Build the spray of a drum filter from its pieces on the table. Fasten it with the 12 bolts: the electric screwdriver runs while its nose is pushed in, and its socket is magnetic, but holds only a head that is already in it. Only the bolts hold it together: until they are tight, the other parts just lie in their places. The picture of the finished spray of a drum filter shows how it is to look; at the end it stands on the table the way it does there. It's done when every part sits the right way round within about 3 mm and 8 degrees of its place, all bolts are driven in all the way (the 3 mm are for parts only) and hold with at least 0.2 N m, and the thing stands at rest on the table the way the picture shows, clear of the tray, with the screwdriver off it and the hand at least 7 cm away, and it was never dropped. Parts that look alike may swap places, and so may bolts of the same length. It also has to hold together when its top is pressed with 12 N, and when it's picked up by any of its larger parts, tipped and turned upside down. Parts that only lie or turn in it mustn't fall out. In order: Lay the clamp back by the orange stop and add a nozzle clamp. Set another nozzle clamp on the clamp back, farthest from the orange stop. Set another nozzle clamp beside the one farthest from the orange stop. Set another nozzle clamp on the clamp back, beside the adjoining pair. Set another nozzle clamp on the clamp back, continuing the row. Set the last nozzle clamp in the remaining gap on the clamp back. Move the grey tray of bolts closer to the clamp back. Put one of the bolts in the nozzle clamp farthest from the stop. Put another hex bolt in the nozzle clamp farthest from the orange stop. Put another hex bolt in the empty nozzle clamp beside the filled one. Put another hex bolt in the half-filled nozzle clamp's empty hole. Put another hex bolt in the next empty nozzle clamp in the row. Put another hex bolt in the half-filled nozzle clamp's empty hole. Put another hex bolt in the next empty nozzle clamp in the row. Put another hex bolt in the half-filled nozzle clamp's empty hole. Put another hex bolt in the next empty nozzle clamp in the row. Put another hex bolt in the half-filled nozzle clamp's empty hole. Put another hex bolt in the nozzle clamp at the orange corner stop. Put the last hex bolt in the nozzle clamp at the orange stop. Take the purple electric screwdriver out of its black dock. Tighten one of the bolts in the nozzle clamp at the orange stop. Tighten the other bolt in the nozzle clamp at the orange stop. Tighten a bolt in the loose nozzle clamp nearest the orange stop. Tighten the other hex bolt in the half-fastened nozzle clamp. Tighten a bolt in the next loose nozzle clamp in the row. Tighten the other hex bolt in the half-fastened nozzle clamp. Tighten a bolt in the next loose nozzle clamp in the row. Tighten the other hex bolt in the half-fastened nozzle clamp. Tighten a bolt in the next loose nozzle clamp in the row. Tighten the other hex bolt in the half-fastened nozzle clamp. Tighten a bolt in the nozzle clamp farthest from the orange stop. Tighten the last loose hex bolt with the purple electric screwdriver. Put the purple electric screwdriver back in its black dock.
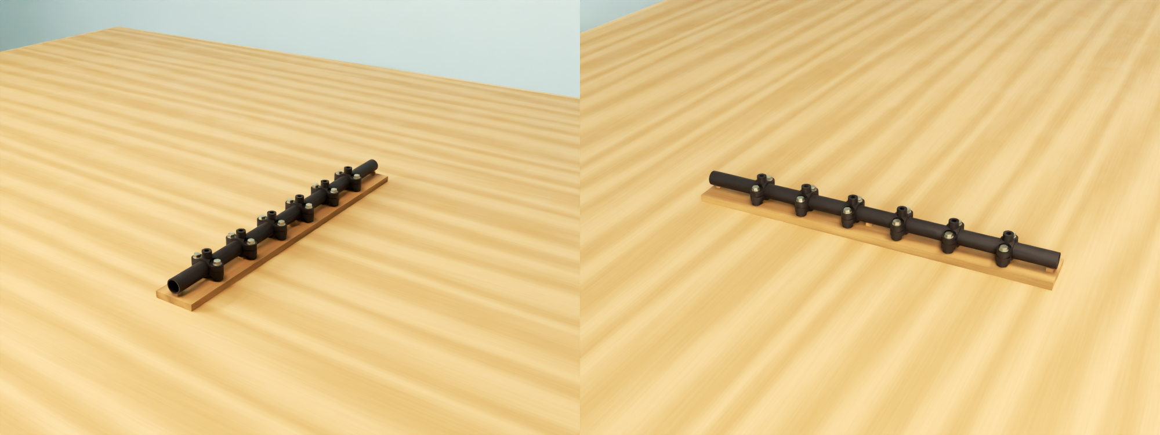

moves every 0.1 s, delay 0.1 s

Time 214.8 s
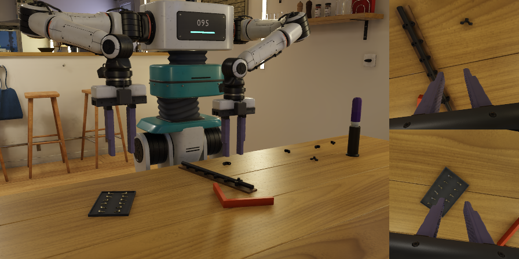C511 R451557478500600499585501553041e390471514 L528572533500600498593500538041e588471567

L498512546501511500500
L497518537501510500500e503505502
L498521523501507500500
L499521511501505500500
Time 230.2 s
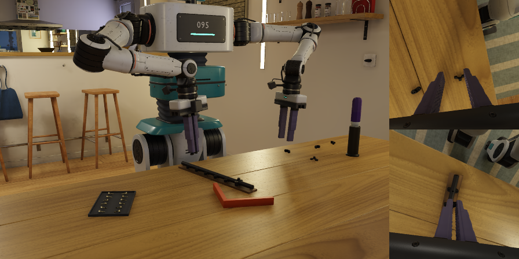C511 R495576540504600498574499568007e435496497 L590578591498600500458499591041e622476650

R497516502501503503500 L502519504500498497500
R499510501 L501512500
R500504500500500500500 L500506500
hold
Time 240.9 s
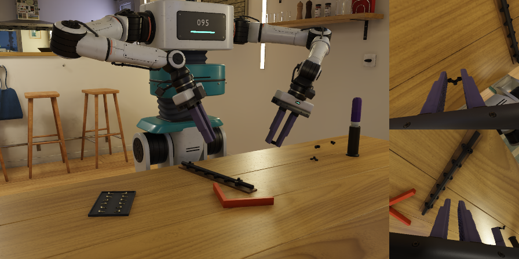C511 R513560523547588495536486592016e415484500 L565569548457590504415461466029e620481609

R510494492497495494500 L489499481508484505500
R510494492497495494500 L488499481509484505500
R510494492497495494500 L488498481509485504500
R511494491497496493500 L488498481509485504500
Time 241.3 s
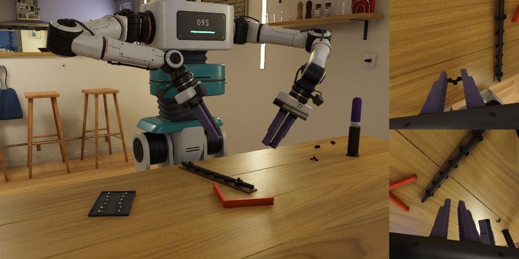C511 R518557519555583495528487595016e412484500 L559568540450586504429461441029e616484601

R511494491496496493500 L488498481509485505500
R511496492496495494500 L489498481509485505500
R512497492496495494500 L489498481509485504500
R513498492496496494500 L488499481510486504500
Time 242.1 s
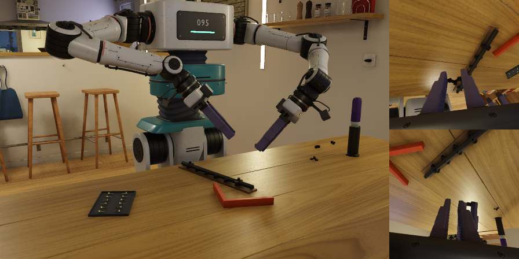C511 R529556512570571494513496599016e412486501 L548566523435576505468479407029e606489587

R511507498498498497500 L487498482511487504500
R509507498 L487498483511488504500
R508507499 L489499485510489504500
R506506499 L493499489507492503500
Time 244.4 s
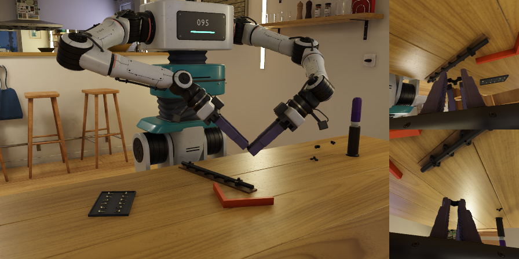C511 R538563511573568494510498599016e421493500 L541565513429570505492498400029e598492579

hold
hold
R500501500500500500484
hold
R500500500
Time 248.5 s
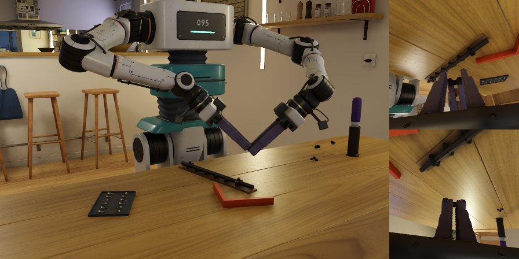C511 R538563511573568494510498599007e421493500 L541565513429570505492498400029e598492579

L500500500501500500512
hold
hold
hold
hold
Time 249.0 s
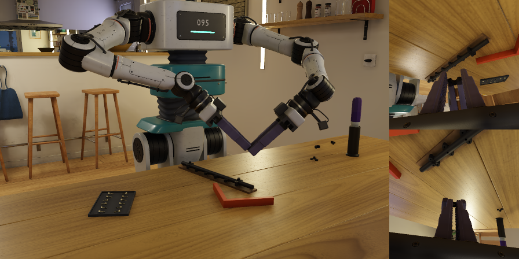C511 R538563511573568494510498599007e421493500 L541565513429570505492499400029e597492578

hold
hold
L501499500
L504495500499501500500
R499499500 L509490500498502499500
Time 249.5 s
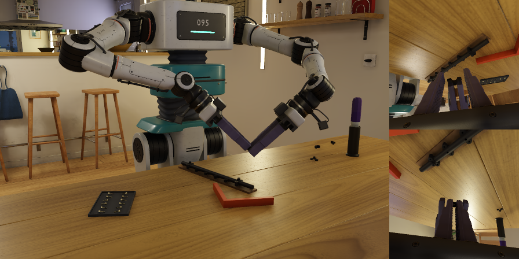C511 R538563511573568494510498599007e421493500 L542564513429570505491498400041e598492578

R495498501e497495499 L513487501495505499500
R489497504501502502500 L515485502491509498500e509487505
R482499507504504506500 L516487505489512498500
R478501510507506509500 L517490508488513497500
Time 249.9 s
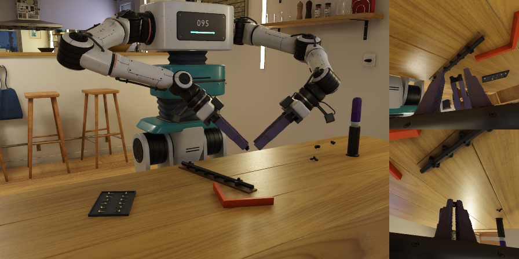C511 R535562513571570494512497599007e419491500 L547559514431572505481489402041e602487581

R478504511508508512500 L517494512487513497500
R479505512508510513500 L516496513487514497500
R479506513508510514500 L515498515488514498500
R478506512508510514500 L514500515489514498500
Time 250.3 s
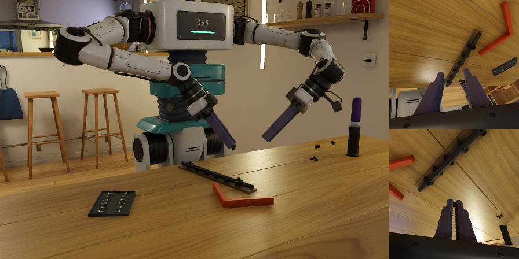C511 R524564519554584495529487595007e420489499 L556556520435576504459470414041e608485587

R479507512507511513500 L514501516489514497500
R479508513506511513500 L514502517489514497500
R479508513506511514500 L514502517489514497500
R479508512505512514500 L513503516489515497500
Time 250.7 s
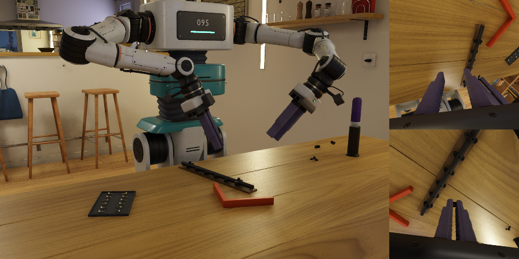C511 R514567525536593496547485587007e424489497 L562557528440580504440458432041e613484595

R480510511504512514500 L513503516489515497500
R481512512504512514500 L512503517490515497500
R482514512504512514500 L513503517490515497500
R483516510503512513500 L513503517490515498500
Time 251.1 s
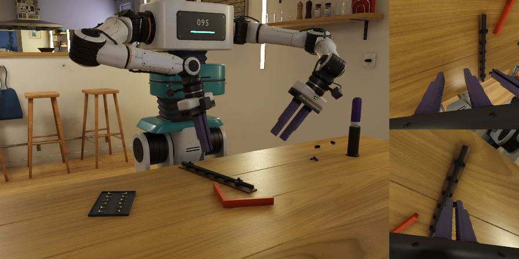C511 R506571530517598497563491577007e432491497 L567559534444583504426452452041e617483602

R487518507501511512500 L512503517491515498500
R492519504501508509500 L513503517491515497500
R497516502501504505500 L513503516491515497500
R499510500 L513503517491516497500
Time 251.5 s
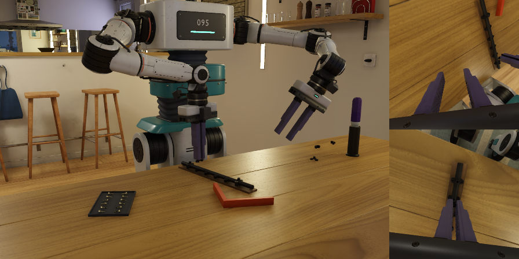C511 R501579533501600499575500567007e438496497 L574560541448586504416450478041e620483610

R500505500 L513503517491516497500
R500502500 L513502516491516497500
L513503516491516497500
L513503517492516497500
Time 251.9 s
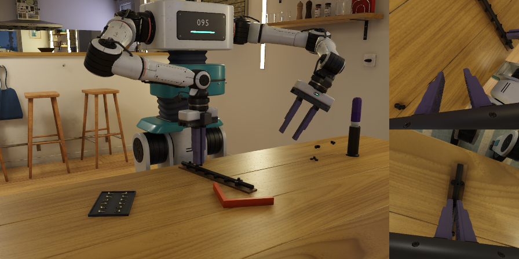C511 R501581533501600498575500566007e439497498 L580561548453588503412453507041e622482618

L513503517492516497500
L513503517492516497500e503495516
L512503517493516497500
R500500500 L513503516493516497500
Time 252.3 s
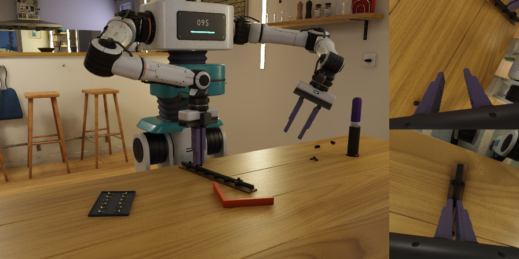C511 R501581533501600498575500567007e438497498 L586563555458591503415460535041e623481625

L513503517493517497500
L513503517493517497500
L513503517493517497500
L513503516494517497500
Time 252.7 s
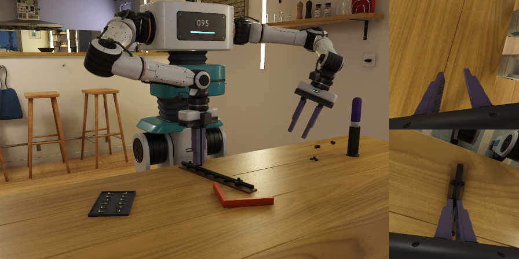C511 R501581533501600498575500567007e438497497 L592564562463593503426469560041e623480633

L513503516494517497500
L513503517494517497500
L513503517494517497500
L513503517495517496500
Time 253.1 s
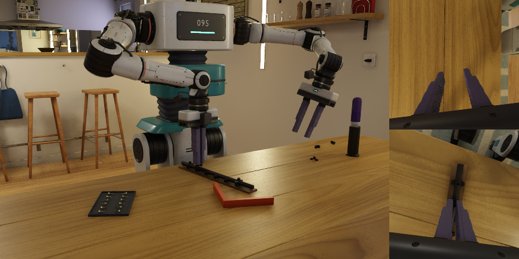C511 R501581533501600498575500567007e438497498 L599566570469595502446481582041e623479641

L513503517495517496500
L513503517495517497500
L513503517495517497500
L513503516495518497500
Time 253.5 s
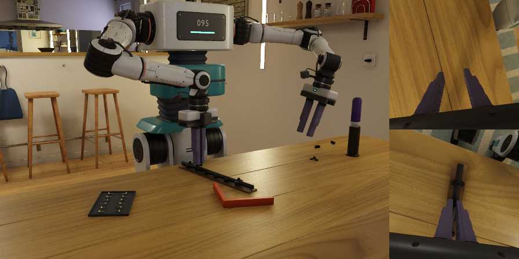C511 R501581533501600499575500567007e438497498 L604567577475597502469490595041e622478648

L512502516496518497500
L513503517496518496500
L513503517496517496500
L513503517497517497500
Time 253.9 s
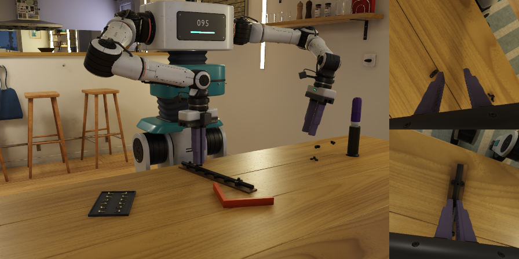C511 R501581533501600499575500567007e438497497 L609568584480598501493497600041e620477656

L513503516497518497500
L514503516497518496500
L513503516497518496500
L513503517497518497500
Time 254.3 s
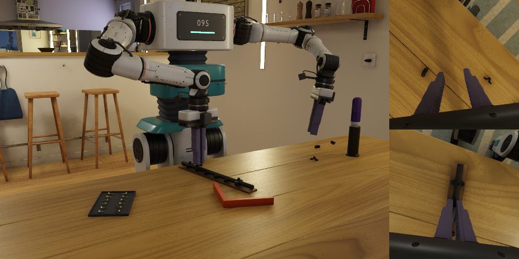C511 R501581533501600498575500567007e438497498 L616569591486599501524503597041e618476662

L513504517498518497500
L513504516498518496500
L513504516498518496500
L512506517498518497500
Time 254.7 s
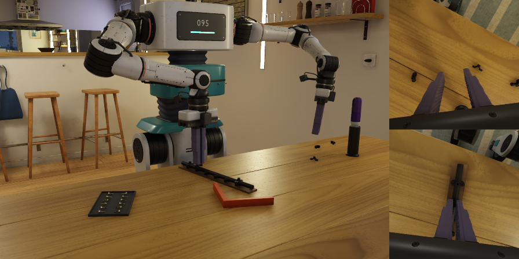C511 R501581533501600498575500567007e438497498 L621571599491600501550504587041e616474667

L512508516499518497500
L511510515499518496500
L510513513499518496500
L508515510499517496500
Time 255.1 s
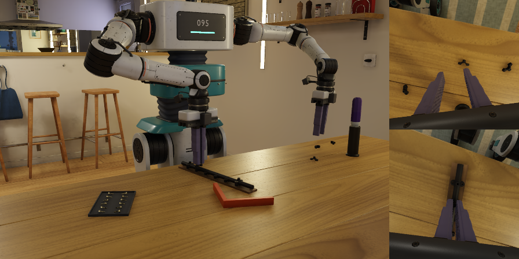C511 R501581533501600498575500567007e438497498 L625575605496600500572502569041e614473671

L506518506499515497500
L503519504500512498500
L502516502500507498500
L501511501
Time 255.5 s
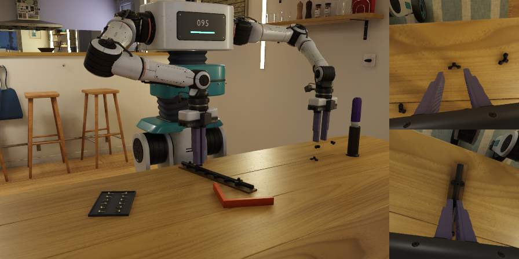C511 R501581533501600498575500567007e438497498 L627583607500600500584500555041e615474669

L500505500
L500501500500500500500
hold
hold
hold
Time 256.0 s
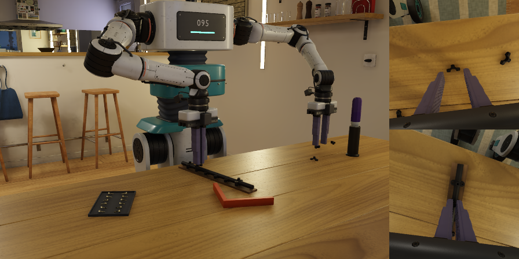C511 R501581533501600498575500567007e439497498 L627584607500600500584500555041e615475669

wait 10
L500501500
R500501500 L499503500
R500503501 L499506500
R500504501 L500508499
R501504500499501500500 L500508499
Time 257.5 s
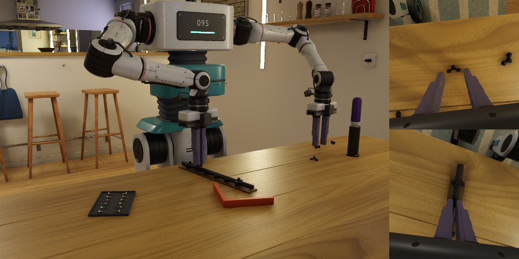C511 R501582533501600498575501567007e439497498 L627587607500600500584500555041e616475668

R501503500 L500505499
R500502500 L500503500
hold
hold
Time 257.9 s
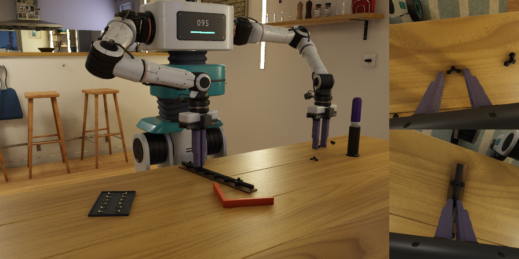C511 R501583533501600497575501566007e439498498 L627588607500600500584500554041e616476667

L500500500500500500460
hold
hold
hold
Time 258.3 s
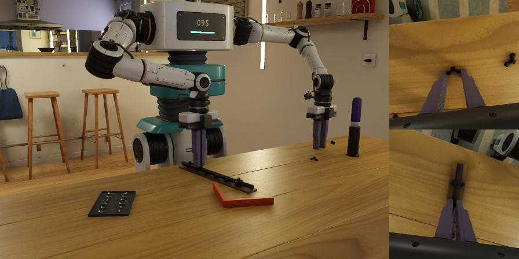C511 R501583533501600498575501566007e439498498 L627588607500600500584500554029e616476667

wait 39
R500501500500500500514
R500501500500500500508
hold
hold
hold
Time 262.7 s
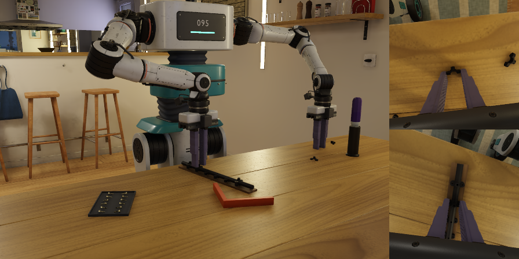C511 R501583533501600498575501566015e439498498 L627588607500600500584500554029e616476667

hold
L500499500
R500497500 L500494500
R500492500 L499488499
R503484500500497498500 L495479495500497503500
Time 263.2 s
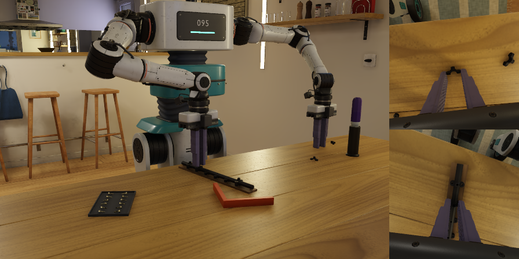C511 R502581533501600498575501566015e439497498 L626584607500600500583500555029e615475668

R507478501500494496504 L491471489501494507500
R513478502499491494500 L483473481502491510500
R518479503499489492500 L475480472502488512500
R522481504499488492500 L471487468503487513500e512505474
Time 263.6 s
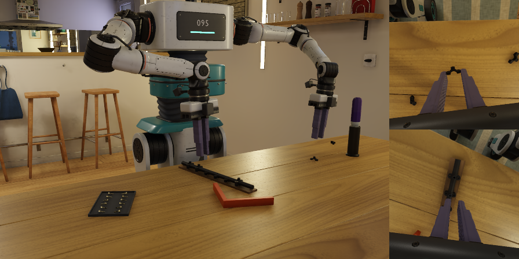C511 R507572533510599497566495575019e439493496 L620574599487599501575509566029e617475666

R524483505498488492497 L470492466504487514500
R526485506498488491500 L469495465504488513500
R526485505497488491500 L468496465504488513500
R526486505497489491500 L468496465505488513500
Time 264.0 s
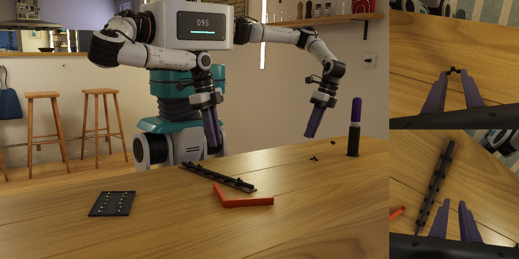C511 R519564536525597496548491587016e442490496 L604571582464593503556519581029e621478651

R526487506497489492500 L468496465506488513500
R527487505496489492500 L468497465506488513500
R527486505496489491500 L468496466506488513500e502509465
R526486505496489491500e511493499 L468495465507489513500
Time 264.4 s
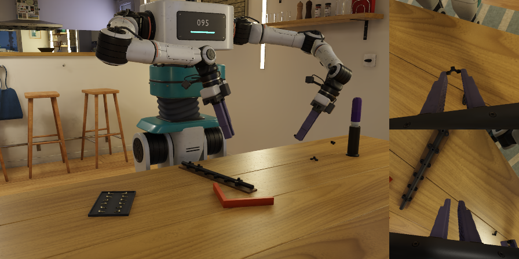C511 R532558538538592496531491595016e448489495 L590570566445584505536518592029e623483635

R526487505495489492500 L469495465508490513500
R527488504494489492500 L469496466508490513500
R528489504494490491500 L469496466508490512500
R528493504494490491500 L470495467509491511500
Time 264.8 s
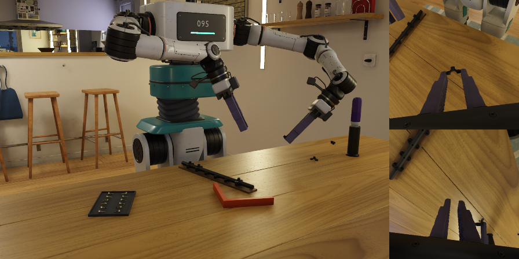C511 R544553539550587495514497599016e454487495 L576568551430571506519510598029e621490619

R528496504494490492500 L472495469509492511500e489511468
R527502504494491493500 L476497474507493509500
R524508503495492493500 L481498481505495507500
R519512501497495495500 L487498488503496505500
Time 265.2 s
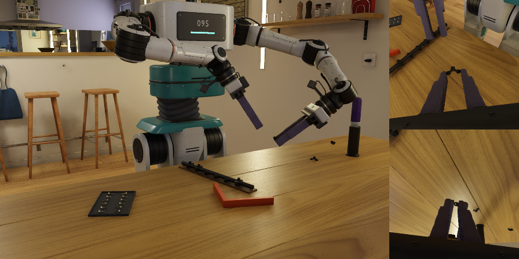C511 R556555540559581495501505600016e460489497 L566567541421560507509502600029e616494607

R514513500499498498500 L493499493502498503500
R509511499499499499500 L497500497501499501500
R505508499
R503504500
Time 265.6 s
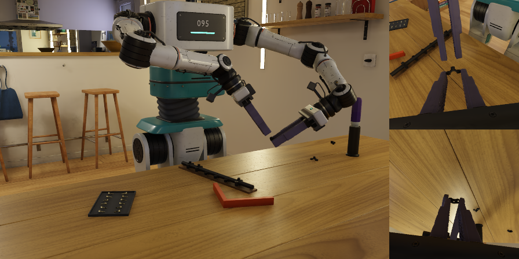C511 R559559540560580495500506600016e462492498 L565567540419559506508500600029e615495605

hold
hold
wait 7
R502503500
R504506500
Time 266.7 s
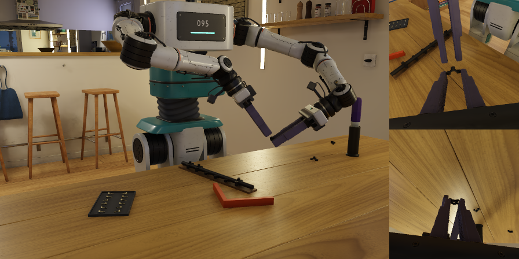C511 R560560540560580495500506600016e463492499 L565567540420559506508500600029e615495605

R506507500
R505506500
R503504500
R501502500
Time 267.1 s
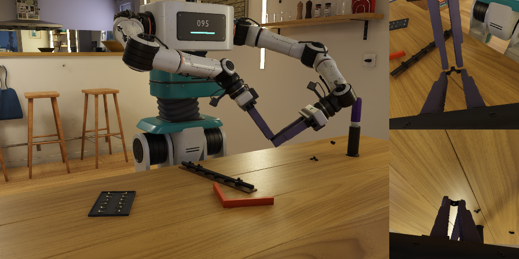C511 R562563540560580495500506600016e464494499 L565567540420559506508500600029e615495605

hold
R500500500500500500484
hold
hold
hold
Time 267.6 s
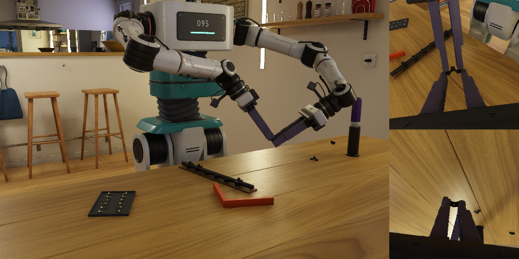C511 R562563540560580495500506600011e464494500 L565567540420559506508500600029e615495605

R500500500
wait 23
L500500500500500500515
L500500500500500500512
hold
